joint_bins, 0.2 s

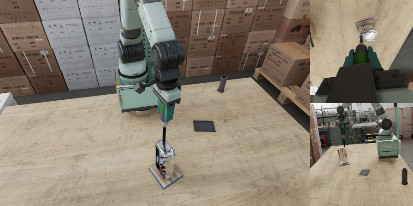R joints -9 19 2 106 -1 55 -96, 433 50 335, 0 -1 -100, 95 31 0, 35. Camera 904 -67 800, -75 13 -65, 18 98 -1

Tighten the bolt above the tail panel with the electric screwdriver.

128 128 128 128 128 128 128 69
